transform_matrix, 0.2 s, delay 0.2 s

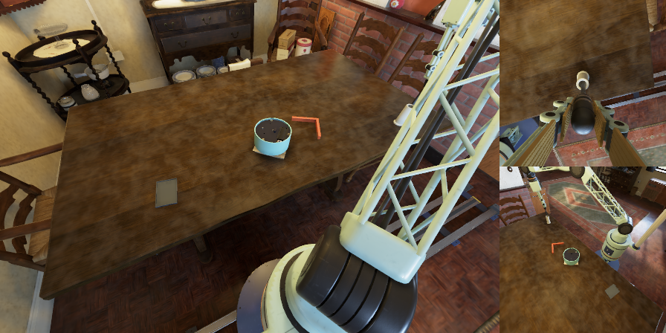R 473 -839 259, -17 6 -98, -39 -92 1, 36. Base. Camera 48 180 670, 56 -25 -79, -41 -91 0
matrix: 0.902 -0.395 -0.174 0.473 -0.390 -0.919 0.063 -0.839 -0.185 0.011 -0.983 0.259; gripper: 0.036
base: 0.000 0.000 0.000

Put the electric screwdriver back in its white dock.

matrix: 0.902 -0.394 -0.174 0.474 -0.390 -0.919 0.063 -0.840 -0.185 0.011 -0.983 0.212; gripper: 0.026
